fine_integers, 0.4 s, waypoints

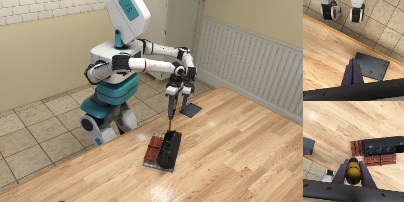R 476 -111 194, 0 -1 -100, 0 -100 1, 36. L 454 144 63, -5 -2 -100, -25 97 -1, 2. Base. Camera 935 -1310 1094, -37 75 -55, 88 48 6
47555,-11114,19385,31339,-20,14,3599,45431,14372,6278,3842,-30695,175,176,0,0,0

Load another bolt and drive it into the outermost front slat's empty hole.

47533,-11067,19785,31360,-30,48,2603,44437,11206,7983,9093,-27462,1219,33,2,1,3
